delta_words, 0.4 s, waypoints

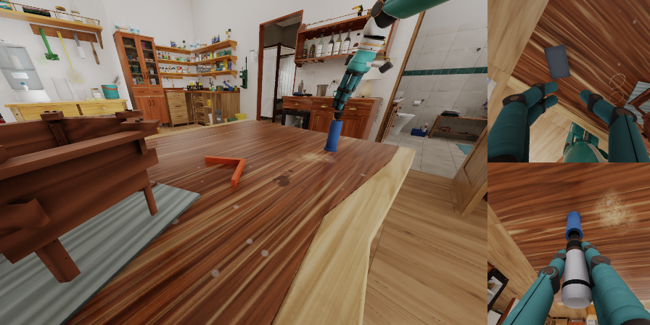R 354 44 616, -10 97 24, -81 6 -58, 17, tips 0 -9 155, 12 28 158, -12 23 157. L -598 -64 -227, 0 100 0, 22 0 98, 33, tips 0 26 146, 12 -24 147, -12 -24 146. Base. Head -44 25. Camera 228, 0 42 91, 100 0 0

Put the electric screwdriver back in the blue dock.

R right 1 down 3 close 15t502568449i498441478m498448480 L up 1 tipaway 0 close 1t500500500i500500500m500500500
